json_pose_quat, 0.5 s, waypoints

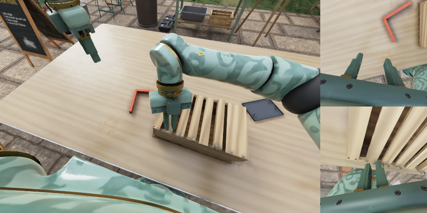R 353 39 111, -36 -17 -92, 47 -88 -2, 11. L 452 331 245, -1 0 -100, -50 -86 1, 49. Base. Head 18 57. Camera 196 22 461, 52 17 -84, 31 -95 0
{"right": {"position": [0.353, 0.039, 0.111], "rotation": [0.039, 0.949, 0.239, -0.200], "gripper": 0.011}, "left": {"position": [0.452, 0.331, 0.245], "rotation": [0.003, 0.966, -0.260, -0.003], "gripper": 0.049}, "base": [0.000, 0.000, 0.000], "head": [0.313, 0.993]}

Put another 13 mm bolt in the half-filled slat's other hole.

{"right": {"position": [0.353, 0.039, 0.135]}, "left": {"position": [0.452, 0.330, 0.245]}, "base": [0.000, 0.001, 0.000]}
